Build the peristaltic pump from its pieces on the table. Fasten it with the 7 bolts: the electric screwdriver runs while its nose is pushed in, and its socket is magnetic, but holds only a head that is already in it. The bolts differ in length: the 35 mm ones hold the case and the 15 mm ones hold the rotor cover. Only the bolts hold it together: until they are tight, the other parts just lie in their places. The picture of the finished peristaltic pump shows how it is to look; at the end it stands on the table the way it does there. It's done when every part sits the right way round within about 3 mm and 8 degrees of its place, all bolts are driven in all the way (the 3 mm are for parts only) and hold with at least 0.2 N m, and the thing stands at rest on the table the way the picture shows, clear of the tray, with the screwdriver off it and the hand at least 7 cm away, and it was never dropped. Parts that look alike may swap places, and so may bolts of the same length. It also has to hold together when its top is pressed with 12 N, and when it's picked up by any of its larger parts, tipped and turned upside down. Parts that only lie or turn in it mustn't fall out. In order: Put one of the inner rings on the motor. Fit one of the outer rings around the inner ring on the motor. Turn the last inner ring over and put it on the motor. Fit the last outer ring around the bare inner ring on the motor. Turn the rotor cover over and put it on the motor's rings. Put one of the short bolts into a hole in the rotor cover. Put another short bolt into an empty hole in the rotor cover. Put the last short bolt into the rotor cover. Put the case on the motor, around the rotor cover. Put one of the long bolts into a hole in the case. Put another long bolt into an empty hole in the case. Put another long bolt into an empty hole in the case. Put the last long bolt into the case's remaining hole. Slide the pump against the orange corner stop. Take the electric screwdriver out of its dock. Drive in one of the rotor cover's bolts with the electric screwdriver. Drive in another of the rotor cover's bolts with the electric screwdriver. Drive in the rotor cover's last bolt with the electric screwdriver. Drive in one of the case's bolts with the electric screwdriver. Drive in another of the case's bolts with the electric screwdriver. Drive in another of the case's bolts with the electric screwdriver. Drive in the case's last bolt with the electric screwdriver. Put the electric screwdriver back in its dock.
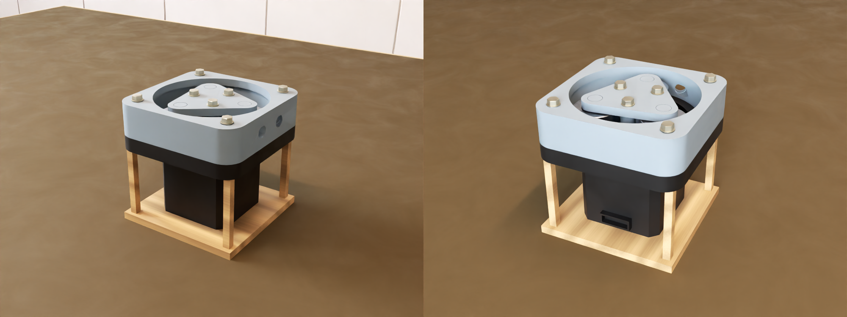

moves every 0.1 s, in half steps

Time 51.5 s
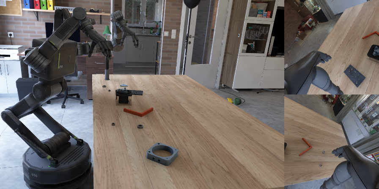C518 R450544555500600500595500468096t515488623i521606624m504606625r487607622l472604602e378550531 L479543680499600500405499532096t515512623i521394624m504394625r487393622l472396602e451548743

R497498501 L497498501
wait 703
R496486502e494486501 L496488502
R493470503e484464501 L493470503
R493450503499500497500e477442501 L493452503499500497500
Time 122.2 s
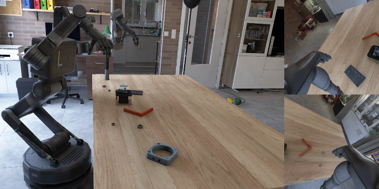C518 R449540555500600500595500468096t515488623i521606624m504606625r487607622l472604602e377546531 L479539680499600500405499532096t515512623i521394624m504394625r487393622l472396602e450545744

R494444501e478434504 L493444503e491458492
R497440501e480428508 L497440501e491452489
R500436500e479422510 L501436498e488444489
R500440500e482428509 L501442498e487448491
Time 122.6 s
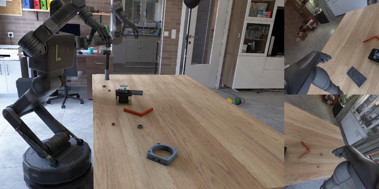C518 R449528555500600500595500468096t515488623i521606624m504606625r487607622l472604602e372531532 L479526680500600499405500532096t515512623i521394624m504394625r487393622l472396602e448535742

R500450500e487440508 L500450500e488456492
R502462501500500500500e491452506 L502462501
R503480499 L503478499
Re497488501 L503492499501500503500
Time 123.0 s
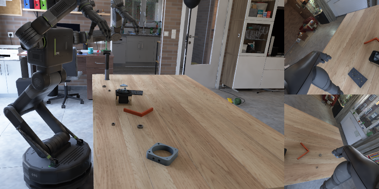C518 R449521555500600500595500468096t515488623i521606624m504606625r487607622l472604602e370521533 L479520680500600500405500532096t515512623i521394624m504394625r487393622l472396602e446527741

L500500500e501504491
R497494501500500500500e497494501
L494498501
hold
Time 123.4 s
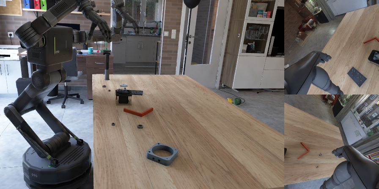C518 R450522555499600500595501468096t515488623i521606624m504606625r487607622l472604602e370520533 L479520680499600500405499532096t515512623i521394624m504394625r487393622l472396602e446528740

R499492502
hold
hold
R498500506504500498500
R503502514508498498500
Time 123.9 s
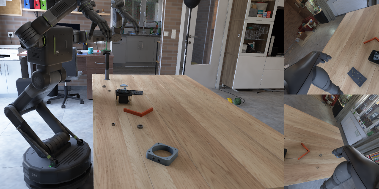C518 R450522556500600502595500468096t515488623i521606624m504606625r487607622l472604602e370520533 L479520680499600500405499532096t515512623i521394624m504394625r487393622l472396602e446528740

R504506522514496497500e497504498
R506508531519496496500
R505512538525496495500e492508494
R506512548532494496500
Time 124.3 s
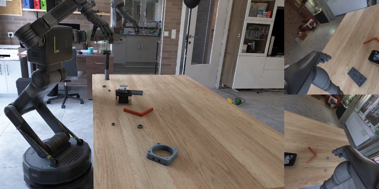C518 R452524563503599517596502471096t515488623i521606624m504606625r487607622l472604602e369522533 L479520680499600500405499532096t515512623i521394624m504394625r487393622l472396602e446527740

R506510555539494496500e490512493
R504510561546496497500e488514492
R500504566552496499500e487514491
R498498574559498499500e487520491
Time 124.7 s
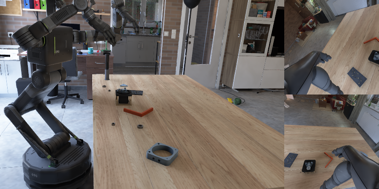C518 R453526577504587549597509476096t515488623i521606624m504606625r487607622l472604602e367525531 L479520680499600500405499532096t515512623i521394624m504394625r487393622l472396602e446528740

R495488574567500502500e487520491
R490476574573502507500e484518491 Le497494505
R489468568580506514500e482522490
R489454561585508518500e481522489
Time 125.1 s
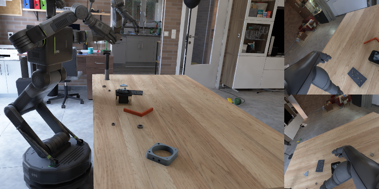C518 R452520594502550586595526483096t515488623i521606624m504606625r487607622l472604602e364528530 L479520680499600500405499532096t515512623i521394624m504394625r487393622l472396602e446527740

R494450547593512523500e480526491 Le499502502
R499438529599514530500e477524491
R504434508601516536500e475522490
R511444484604518543500e475526490
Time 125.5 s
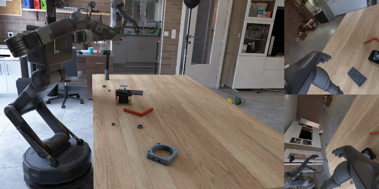C518 R453506599509482598586552502096t515488623i521606624m504606625r487607622l472604602e360533528 L479520680499600500405499532096t515512623i521394624m504394625r487393622l472396602e446527740

R523446460608522548500
R534460436609524554500e471520492
R540470421609524556500
R536450416610524549500
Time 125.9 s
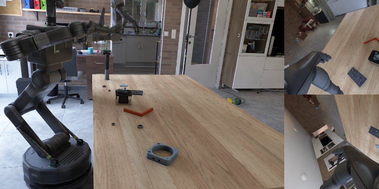C518 R460497586536431563569565532096t515488623i521606624m504606625r487607622l472604602e354537526 L479520680499600500405499532096t515512623i521394624m504394625r487393622l472396602e446527740

R525432418609522539500
R517436419607520535500
R511454418609516536500
R506478421609514536500
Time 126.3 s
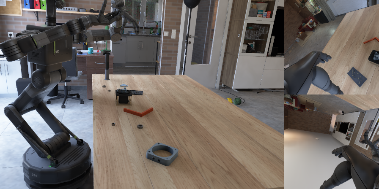C518 R465484564563424486560537571096t515488623i521606624m504606625r487607622l472604602e353538526 L479520680499600500405499532096t515512623i521394624m504394625r487393622l472396602e446527740

R501502425607512535500
R496524436604512536500e503502499
R492542445601512533500
R482548456598514534500
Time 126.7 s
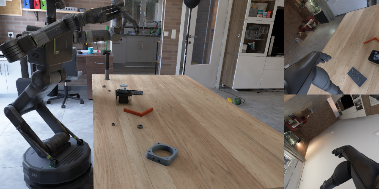C518 R465492549573471438563494577096t515488623i521606624m504606625r487607622l472604602e353539526 L479520680499600500405499532096t515512623i521394624m504394625r487393622l472396602e447528740

R475548466595514532500
R465544473588516532500
R457526478578516527500
R449502479568514525500
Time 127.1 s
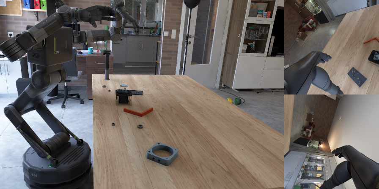C518 R457501543566527430575465557096t515488623i521606624m504606625r487607622l472604602e353538526 L479520680499600500405499532096t515512623i521394624m504394625r487393622l472396602e447527740

R446488487560508522500e500480500
R443488497555504523500
R458530508557504530500
R479590512564508542500
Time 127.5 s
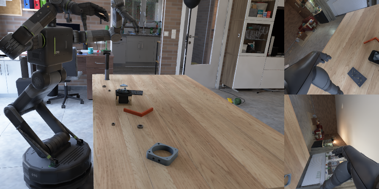C518 R447506543555565448584460537096t515488623i521606624m504606625r487607622l472604602e352534526 L479520680499600500405499532096t515512623i521394624m504394625r487393622l472396602e447528740

R493630517565512550500
R491628523561514549500
R483610525551514545500
R477592523543514540500
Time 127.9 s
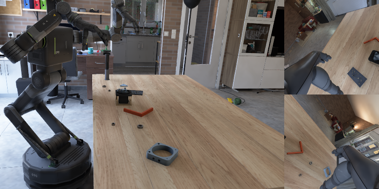C518 R444533549524595479597479515096t515488623i521606624m504606625r487607622l472604602e354539526 L480520680499600500405499532096t515512623i521394624m504394625r487393622l472396602e447528740

R475574522537514535500
R477558518528514529500
R481544516522510525500
R486532513515508517500
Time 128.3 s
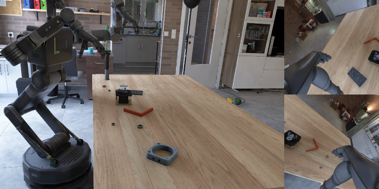C518 R440545552505600496600495504096t515488623i521606624m504606625r487607622l472604602e354542526 L479520680499600500405499532096t515512623i521394624m504394625r487393622l472396602e447528740

R490518508509504511500
R495506504504502505500
hold
hold
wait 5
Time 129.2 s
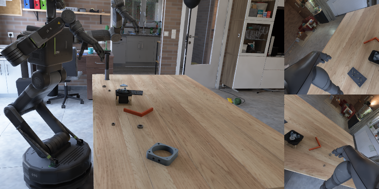C518 R439547553500600500600500502096t515488623i521606624m504606625r487607622l472604602e355543526 L479520680499600500405499532096t515512623i521394624m504394625r487393622l472396602e447528740

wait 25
Ri499500500m500496500
Ri498500500m500476497r500484501l500495502
Ri496500500m501450480r500456492l502471507
Ri495500500m502446456r502438465l506442491
